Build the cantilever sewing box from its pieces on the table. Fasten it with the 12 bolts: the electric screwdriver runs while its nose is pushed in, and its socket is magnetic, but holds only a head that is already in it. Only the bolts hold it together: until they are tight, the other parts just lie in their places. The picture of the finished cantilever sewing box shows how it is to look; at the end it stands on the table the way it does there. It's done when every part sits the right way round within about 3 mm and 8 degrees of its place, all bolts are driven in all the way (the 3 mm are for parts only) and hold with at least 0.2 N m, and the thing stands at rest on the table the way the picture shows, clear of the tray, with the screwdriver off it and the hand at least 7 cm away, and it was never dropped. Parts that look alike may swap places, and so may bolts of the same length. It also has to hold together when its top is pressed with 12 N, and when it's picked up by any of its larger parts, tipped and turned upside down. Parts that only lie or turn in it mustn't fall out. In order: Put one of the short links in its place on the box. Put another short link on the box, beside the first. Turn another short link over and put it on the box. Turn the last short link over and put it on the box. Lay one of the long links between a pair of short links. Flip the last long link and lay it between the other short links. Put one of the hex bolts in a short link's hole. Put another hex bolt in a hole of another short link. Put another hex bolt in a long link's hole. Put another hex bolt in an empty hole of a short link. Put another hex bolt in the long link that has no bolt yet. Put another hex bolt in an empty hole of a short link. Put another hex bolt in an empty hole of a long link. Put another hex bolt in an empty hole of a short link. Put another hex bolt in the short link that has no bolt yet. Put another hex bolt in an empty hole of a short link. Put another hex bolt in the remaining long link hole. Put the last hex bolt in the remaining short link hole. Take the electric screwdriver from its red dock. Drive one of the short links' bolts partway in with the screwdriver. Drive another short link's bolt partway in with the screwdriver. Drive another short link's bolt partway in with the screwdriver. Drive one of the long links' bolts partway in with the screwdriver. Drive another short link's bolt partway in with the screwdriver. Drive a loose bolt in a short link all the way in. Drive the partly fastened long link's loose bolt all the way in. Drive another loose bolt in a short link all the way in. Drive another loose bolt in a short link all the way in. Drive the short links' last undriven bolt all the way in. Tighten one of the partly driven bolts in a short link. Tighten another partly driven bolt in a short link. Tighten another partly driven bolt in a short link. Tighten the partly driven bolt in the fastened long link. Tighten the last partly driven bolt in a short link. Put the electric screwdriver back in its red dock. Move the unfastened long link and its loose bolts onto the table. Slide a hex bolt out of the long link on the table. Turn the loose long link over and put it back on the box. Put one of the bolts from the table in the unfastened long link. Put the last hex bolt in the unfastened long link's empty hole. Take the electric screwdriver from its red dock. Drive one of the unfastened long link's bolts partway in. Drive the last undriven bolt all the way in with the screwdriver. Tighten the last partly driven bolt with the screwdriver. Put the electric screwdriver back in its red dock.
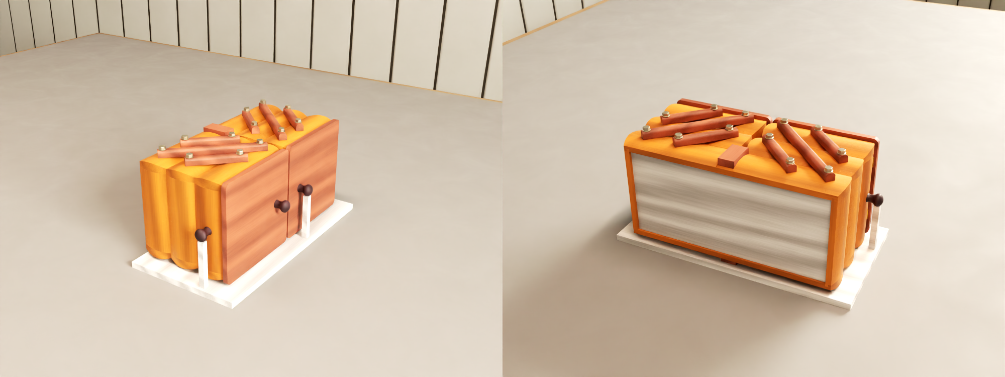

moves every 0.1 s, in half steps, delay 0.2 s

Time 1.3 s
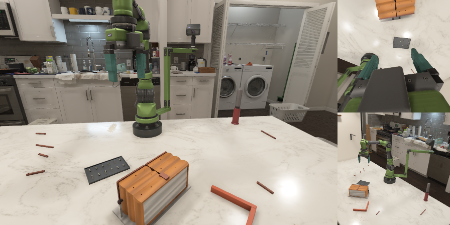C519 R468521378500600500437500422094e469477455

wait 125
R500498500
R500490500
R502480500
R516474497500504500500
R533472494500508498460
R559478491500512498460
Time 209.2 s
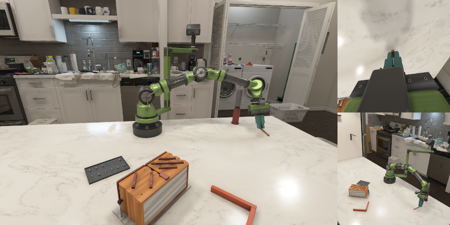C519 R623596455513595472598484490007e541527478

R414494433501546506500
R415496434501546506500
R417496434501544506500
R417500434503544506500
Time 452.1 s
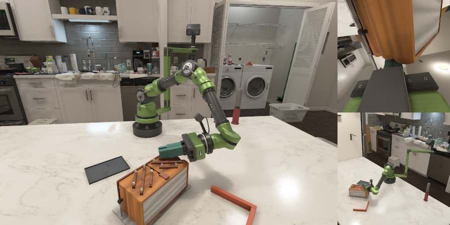C519 R492575363402515486514497401006e524518427

hold
hold
hold
hold
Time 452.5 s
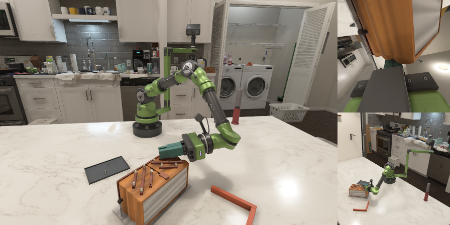C519 R492575363402515486514497401006e524518427

hold
hold
hold
hold
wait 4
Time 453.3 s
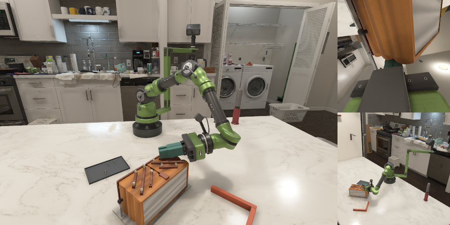C519 R492575363402515486514497401006e524518427

hold
hold
hold
hold
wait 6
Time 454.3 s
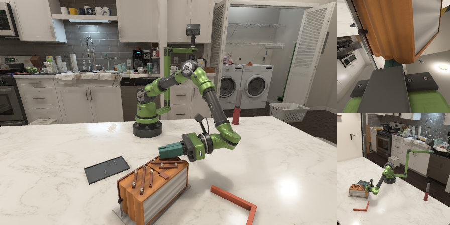C519 R492575363402515486514497401006e524518427

hold
hold
hold
hold
hold
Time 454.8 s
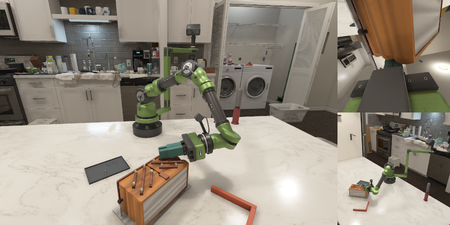C519 R492575363402515486514497401006e524518427

hold
hold
hold
hold
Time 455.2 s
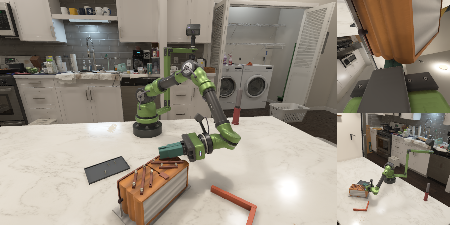C519 R492575363402515486514497401006e524518427

hold
hold
hold
hold
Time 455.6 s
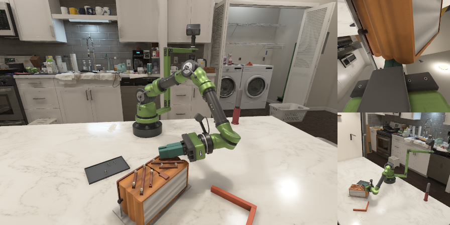C519 R492575363402515486514497401006e524518427

hold
hold
hold
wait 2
R500502500500500500514
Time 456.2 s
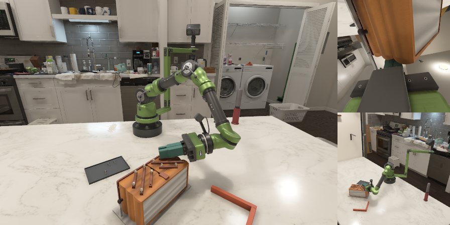C519 R492575363402515486514497401006e524518427

R500502500500500500505
hold
hold
hold
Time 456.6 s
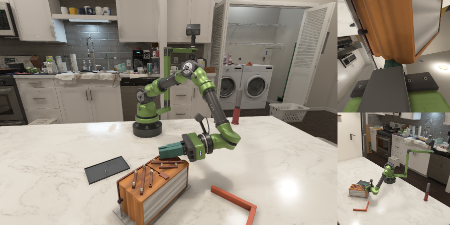C519 R492575363402515486514497401006e524518427

hold
hold
R500490500
R500478500
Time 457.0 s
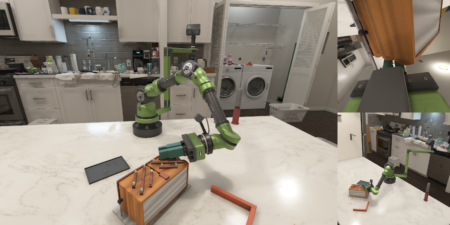C519 R492576363402515486514497401011e524518427

R494472503501506492500
R487470508503514481509
R471476520502524469500
R453486531501534459500
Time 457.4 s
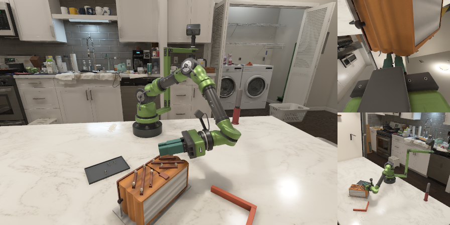C519 R491571364402519489510497401011e521513428

R436496540497538454500
R429504546495538452500
R430510548491536453500
R430516550490536455500
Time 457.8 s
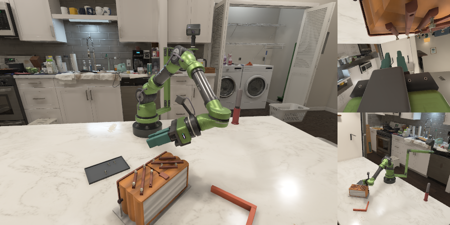C519 R479569371414549512485497401020e505499427

R430528552486538456500
R428538550482538457500
R428546550478538459500
R428550550477538462500
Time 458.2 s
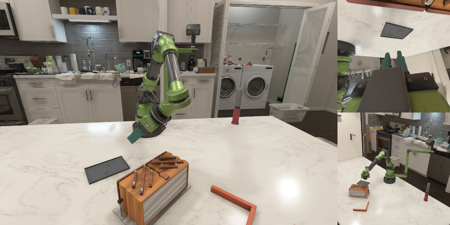C519 R464574382441576527457498410020e487487433

R435558547475536464500
R443566541473534466500
R455572531474530472500
R469572520478524478500
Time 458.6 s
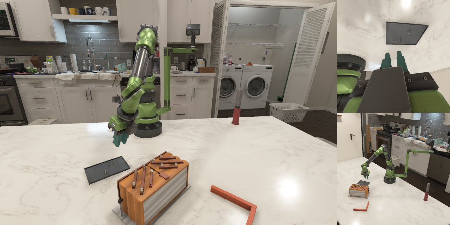C519 R450584391469592525436499424020e477483437

R482560512483516485500
R491544504490508492500
R498528500495504497500
R500518500
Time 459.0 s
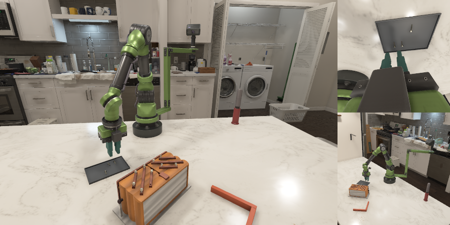C519 R443600397491599512422500438020e469484434

R500512500
hold
hold
hold
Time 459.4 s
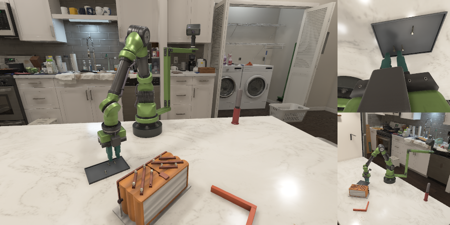C519 R443604397491599511421500439020e469485432

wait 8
R500500500500500500494
R498502498
R493504497
R495508497500500500504
R500510498
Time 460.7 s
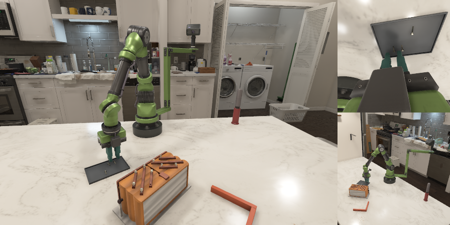C519 R442604396491599511421500439020e469485431

R500508500
R500506500
hold
hold
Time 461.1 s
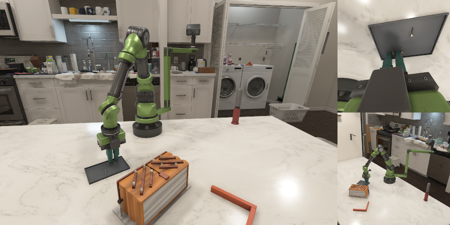C519 R442606396491599511421500439014e469486430

R500500500500500500486
hold
hold
hold
hold
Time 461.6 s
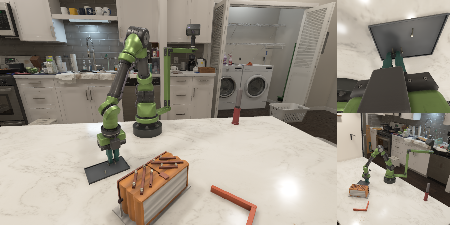C519 R442606396491599511421500439006e469486430

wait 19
R500496500
R500488500
R502474500502498502500
R504458499505492505500
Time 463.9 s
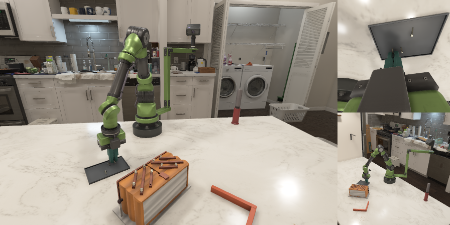C519 R442605396491599511421500439006e469486430

R513442494512484510500
R527426483519472517500
R542418472523464524500
R557424467524460528500
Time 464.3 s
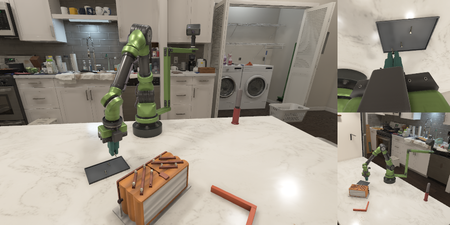C519 R445592394482597518429500429006e473482437

R566436463524458530500
R572446458521456535500
R575452456519456537500
R579458455515456538500
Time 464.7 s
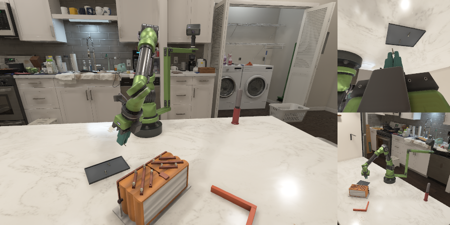C519 R456579388458588523451500413006e479483438

R581464456513454538500
R579470457509454539500
R579476457505456540500
R579482455501456540500
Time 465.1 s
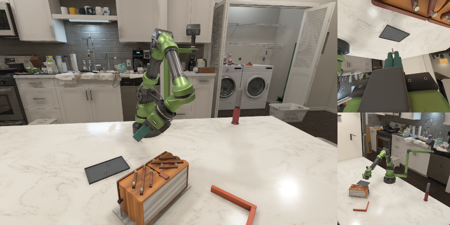C519 R476569377426567510487500401006e496490434

R577488455499454541500
R575490456495454540500
R571494456491456538500
R564502460489456539500
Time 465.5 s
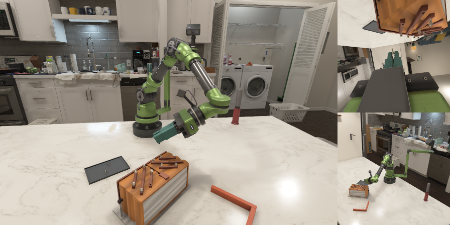C519 R490566368412545486516501401006e508496433

R555510465486456535500
R544514474485462529500
R531516482488470523500
R517516491491480516500
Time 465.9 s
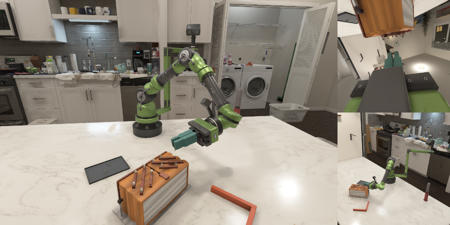C519 R505567359414514451550501413006e523507437

R506514497495488507500
R502510500498494502500
R500506500
R498504500
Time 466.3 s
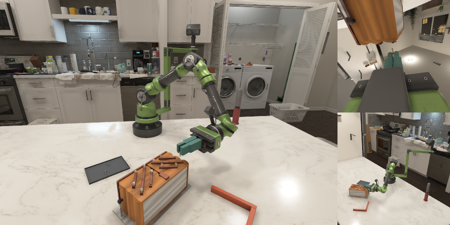C519 R507570358419506441559501419006e526511438

hold
hold
hold
hold
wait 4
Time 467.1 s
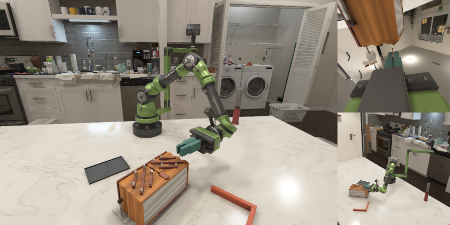C519 R507570358419506441559501419006e526511438

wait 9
R497502507
R491504516
R486506521
R484506521e492488501
R487508517
R492508510
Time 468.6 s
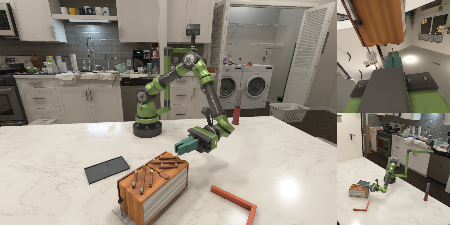C519 R505571362419506441559501419006e525509439

R497508505
R498508502
hold
R498502502
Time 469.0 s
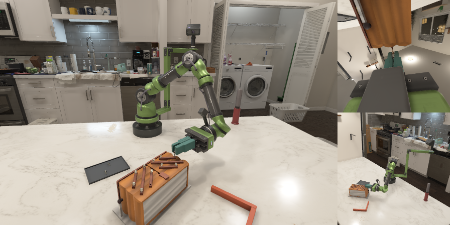C519 R503573364419506441559501419006e525509439

R500500500
hold
R499500496
R502500498
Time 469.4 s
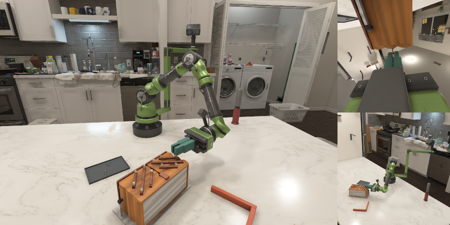C519 R503573364419506441559501419006e525509439

hold
R503500504
R501500504
R498500502
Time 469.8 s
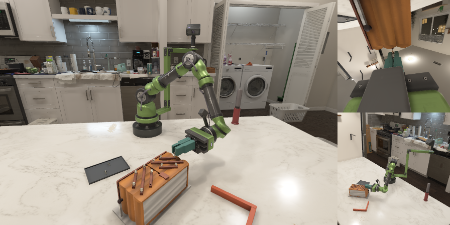C519 R503573363419506442559501419006e526509439

R496500499
R495500497
R499500496
R504502497
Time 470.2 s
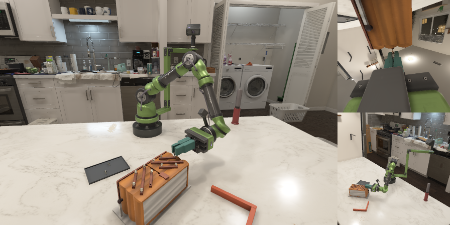C519 R503573364419506441559501419006e525509439

R504502499
hold
R500500502
hold
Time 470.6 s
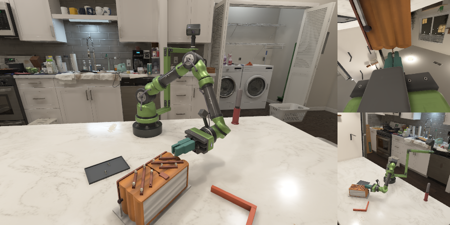C519 R503574363419506442559501419006e526510439

hold
hold
hold
hold
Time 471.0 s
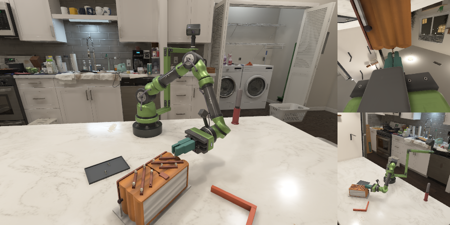C519 R503574363419506441559501419006e526509439

hold
hold
hold
R500504500
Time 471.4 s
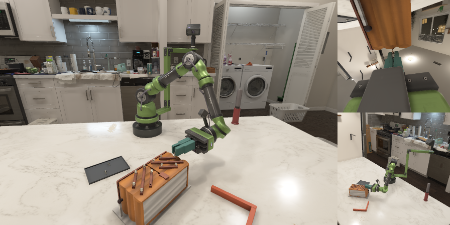C519 R503574363419506441559501419006e526509439

R500506498
R500506498
R500504500
hold
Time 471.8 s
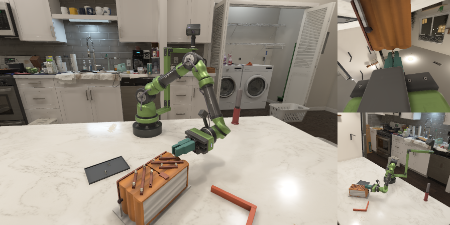C519 R503574363419506441559501419006e526510438

R500504500
R498504500
hold
hold
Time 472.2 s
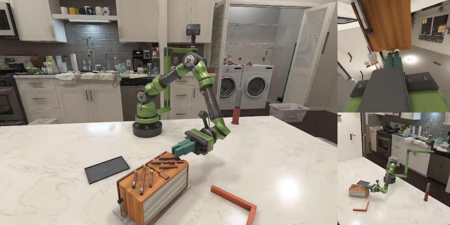C519 R503575363419506441559501419006e526510438

hold
R500500498
R502502498
R502502500
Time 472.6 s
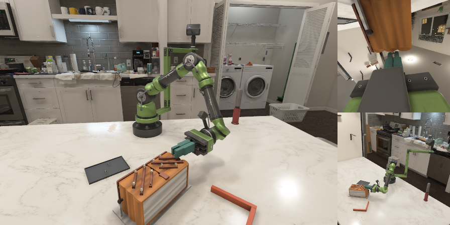C519 R503575363419506441559501419006e526510438

R502502502
R500500502
R498500502
hold
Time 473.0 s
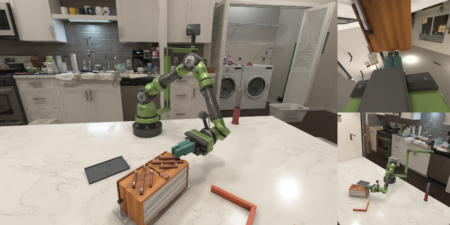C519 R503575363419505442558501419006e526511438

R500502500
hold
hold
hold
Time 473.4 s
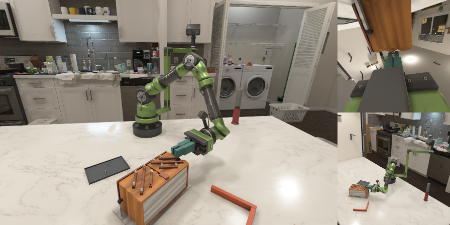C519 R503575363419505441559501419006e526511438

hold
hold
hold
hold
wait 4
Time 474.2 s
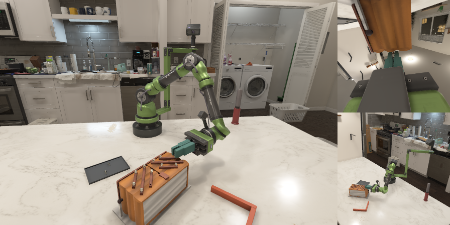C519 R503575363419505441559501419006e526511438

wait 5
R500500500500500500515
R500500500500500500505
hold
hold
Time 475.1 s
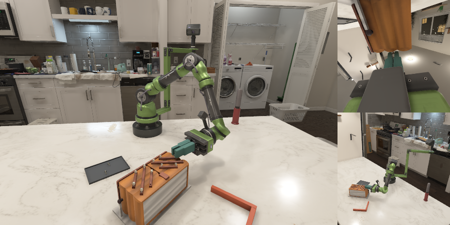C519 R503575363419505441559501419006e526511438

hold
R500490500
R498480500502502500500
R494474503505508493500
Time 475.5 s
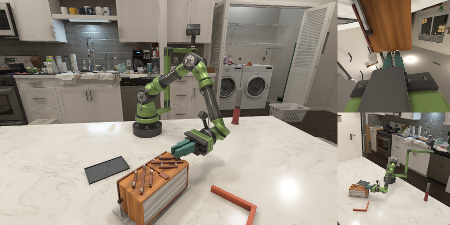C519 R503575363419505441559501419011e526511438

R489474504508518486509
R472478511512528477500
R455482519515536469500
R442488525516542465500
